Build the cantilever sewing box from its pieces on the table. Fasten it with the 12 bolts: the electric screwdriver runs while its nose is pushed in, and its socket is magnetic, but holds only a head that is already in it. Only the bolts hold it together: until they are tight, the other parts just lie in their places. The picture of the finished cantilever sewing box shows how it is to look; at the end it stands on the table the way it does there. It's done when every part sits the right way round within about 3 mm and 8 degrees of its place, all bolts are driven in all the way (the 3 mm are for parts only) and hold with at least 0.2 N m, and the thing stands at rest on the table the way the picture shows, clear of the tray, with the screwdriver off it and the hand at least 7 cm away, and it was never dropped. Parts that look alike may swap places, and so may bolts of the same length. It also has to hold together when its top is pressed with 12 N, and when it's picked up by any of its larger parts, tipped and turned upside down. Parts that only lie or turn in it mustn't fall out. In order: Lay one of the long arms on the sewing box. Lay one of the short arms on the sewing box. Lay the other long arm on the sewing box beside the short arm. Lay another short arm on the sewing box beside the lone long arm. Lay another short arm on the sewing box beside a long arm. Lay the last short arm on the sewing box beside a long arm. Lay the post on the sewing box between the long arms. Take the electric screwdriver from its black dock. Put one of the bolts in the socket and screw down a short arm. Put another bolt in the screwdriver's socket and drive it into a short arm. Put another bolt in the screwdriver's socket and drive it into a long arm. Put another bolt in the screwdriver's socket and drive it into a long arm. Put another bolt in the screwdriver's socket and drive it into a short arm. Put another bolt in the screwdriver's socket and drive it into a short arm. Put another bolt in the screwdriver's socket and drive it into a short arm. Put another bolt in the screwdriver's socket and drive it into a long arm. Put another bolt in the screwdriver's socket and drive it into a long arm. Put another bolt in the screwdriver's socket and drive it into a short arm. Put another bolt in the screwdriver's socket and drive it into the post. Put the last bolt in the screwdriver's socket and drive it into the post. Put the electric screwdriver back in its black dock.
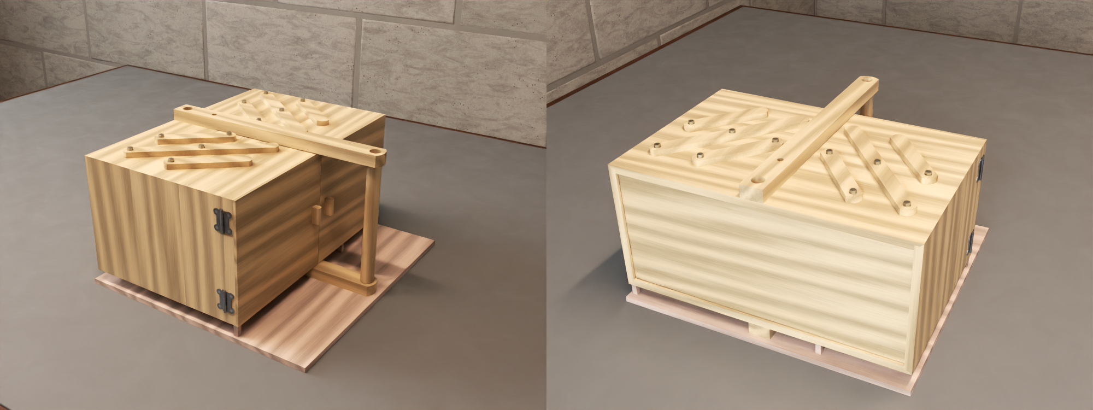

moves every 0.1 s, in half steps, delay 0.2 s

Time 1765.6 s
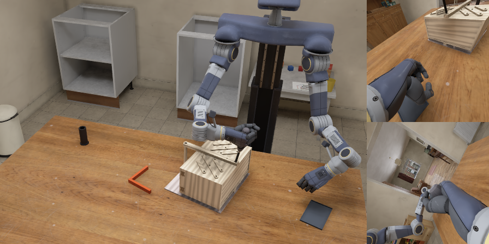C532 R581717582588488546547516413000t535564602i520539567m505537567r491533563l478531560e523736659 L638787576480591537587500549004t517467606i518439608m506457574r490460566l479461559e669750643

R494498529485498497500r499510491
R492498535481498495500e499514522
R492500535481500495500
R491498533481500495500i501506493
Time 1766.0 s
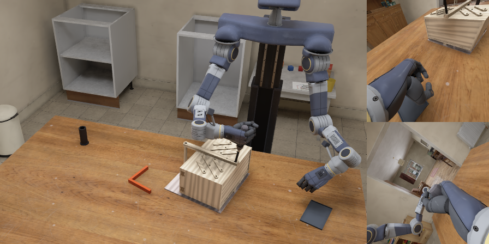C532 R580717588588491547548505412000t535564602i520539567m505537567r491533563l478531560e523739663 L638787576480591537587500549004t517467606i518439608m506457574r490460566l479461559e669750643

R490496534481498495500
R491496533484498496500
R493496527485498497500
R496496521489498497500
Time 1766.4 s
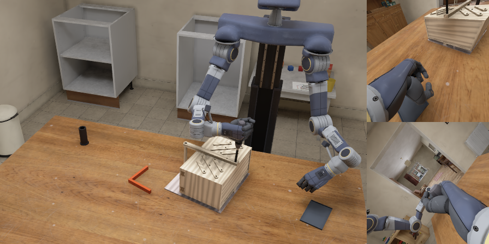C532 R578717594588494548548493412000t535564602i520539567m505537567r491533563l478531560e524742667 L638787576480591537587500549004t517467606i518439608m506457574r490460566l479461559e669750643

hold
hold
R501498502499500503500
hold
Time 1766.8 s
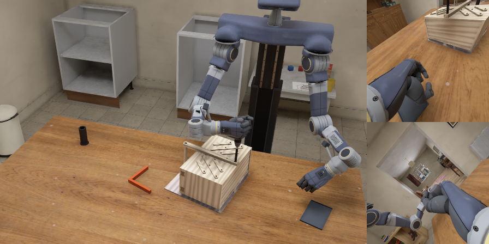C532 R577717597587495549548487413000t535564602i520539567m505537567r491533563l478531560e525743670 L638787576480591537587500549004t517467606i518439608m506457574r490460566l479461559e669750643

hold
Ri501506492
hold
hold
hold
Rr498509490
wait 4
Ri500506493
Rm500507493r499510490
R500500504
R500502504
R499502503
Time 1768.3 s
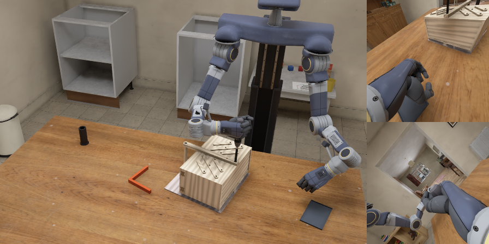C532 R577717597587495549548488413000t535564602i520539567m505537567r490533562l478531560e525743670 L638787576480591537587500549004t517467606i518439608m506457574r490460566l479461559e669750643

R499502503
R502502503
R502504503
R502506503r499510491
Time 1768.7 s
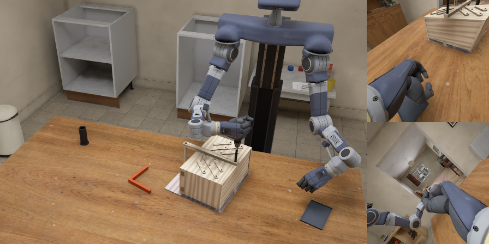C532 R577718597587495549548487413000t535564602i520539567m505537567r490533562l478531560e525743670 L638787576480591537587500549004t517467606i518439608m506457574r490460566l479461559e669750643

R502508503
R504510502i501506493
R504510502
R502508503
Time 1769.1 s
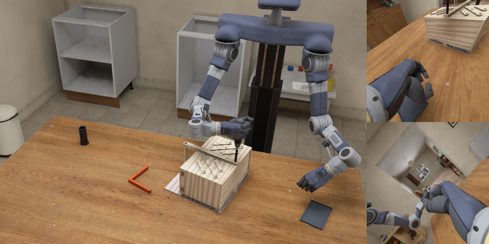C532 R577718597587496549548487413000t535564602i520539567m505537567r491533563l478531560e525744670 L638787576480591537587500549004t517467606i518439608m506457574r490460566l479461559e669750643

hold
R501508502
hold
hold
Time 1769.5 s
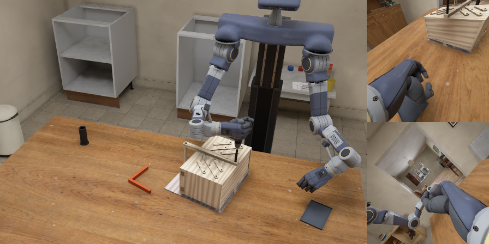C532 R578719597587497549548487413000t535564602i520539567m506537567r491533563l478531560e526744670 L638787576480591537587500549004t517467606i518439608m506457574r490460566l479461559e669750643

hold
hold
hold
R501508502
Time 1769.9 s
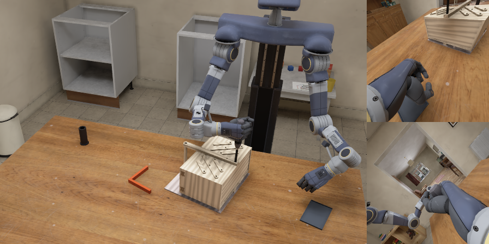C532 R578719597587498549548487413000t535564602i520539567m506537567r491533563l478531560e526744670 L638787576480591537587500549004t517467606i518439608m506457574r490460566l479461559e669750643

hold
hold
hold
hold
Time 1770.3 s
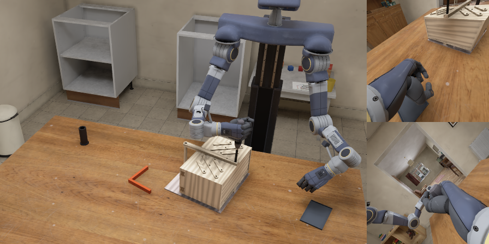C532 R578720597587498549548487413000t535564602i520539567m506537567r491533563l478531560e526744670 L638787576480591537587500549004t517467606i518439608m506457574r490460566l479461559e669750643

R499508503r499510490
hold
hold
hold
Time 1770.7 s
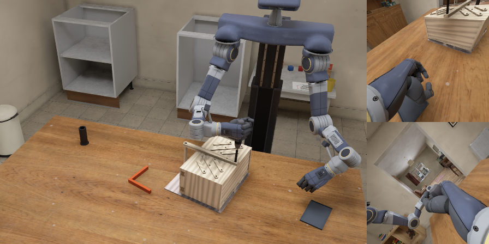C532 R578720598587498549548487413000t535564602i520539567m506537567r491533563l478531560e526744670 L638787576480591537587500549004t517467606i518439608m506457574r490460566l479461559e669750643

R500508500
hold
R501508502
hold
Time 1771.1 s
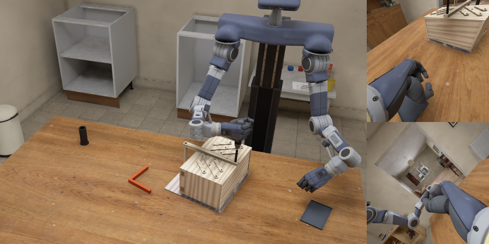C532 R578720597587498549548487413000t535564602i520539567m506537567r491533563l478531560e526744670 L638787576480591537587500549004t517467606i518439608m506457574r490460566l479461559e669750643

hold
R499510503
hold
hold
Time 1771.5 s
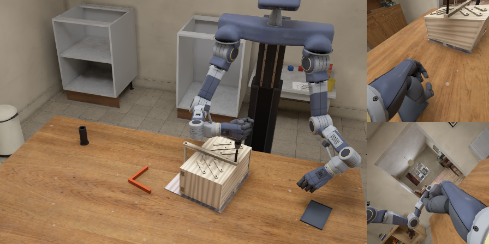C532 R578720597587498549548487413000t535564602i520539567m506537567r491533563l478531560e526744670 L638787576480591537587500549004t517467606i518439608m506457574r490460566l479461559e669750643

R500508500
hold
R500508500
hold
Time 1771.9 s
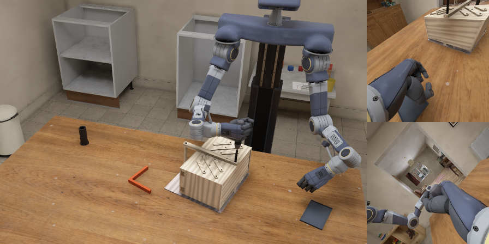C532 R578720598587498549548487413000t535564602i520539567m506537567r491533563l478531560e526744670 L638787576480591537587500549004t517467606i518439608m506457574r490460566l479461559e669750643

hold
hold
Rl500510487
hold
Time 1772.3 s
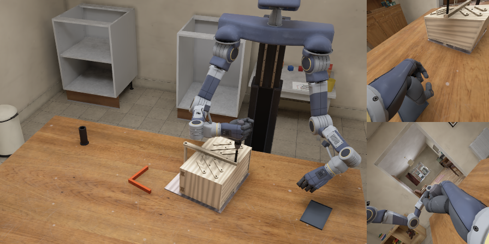C532 R578720597587498549548487413000t535564602i520539567m506537567r491533563l478531560e526744670 L638787576480591537587500549004t517467606i518439608m506457574r490460566l479461559e669750643

Rr498510491
hold
hold
hold
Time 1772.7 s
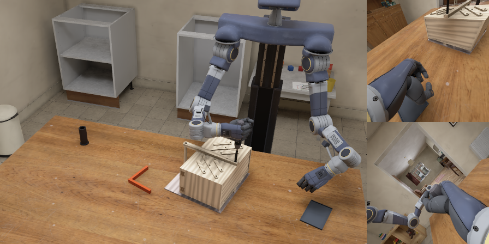C532 R578720597587498549548487413000t535564602i520539567m506537567r491533562l478531560e526744670 L638787576480591537587500549004t517467606i518439608m506457574r490460566l479461559e669750643

Rl499509487
Ri500506492
hold
hold
hold
hold
Ri500506493l500508487
Rr499510491
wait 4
R498502501i501506493
R497498499
R497494499
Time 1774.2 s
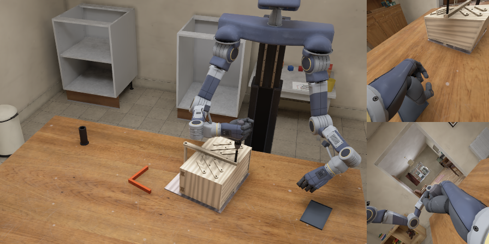C532 R578720597587498549548487413000t535564602i520539567m506537567r491533563l478531560e526744670 L638787576480591537587500549004t517467606i518439608m506457574r490460566l479461559e669750643

R495490499
R496488500l501509487
R498482501
R500472504
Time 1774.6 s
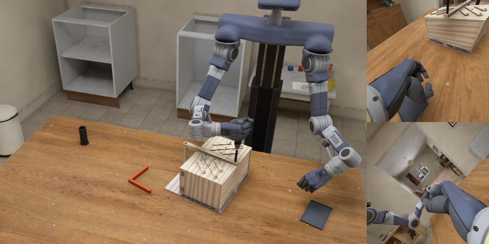C532 R577719597587496549548488413000t535564602i520539566m506537567r491533563l478531560e526744670 L638787576480591537587500549004t517467606i518439608m506457574r490460566l479461559e669750643

R501466506
R500464504
R499466503e486488492
R499480503l500508487
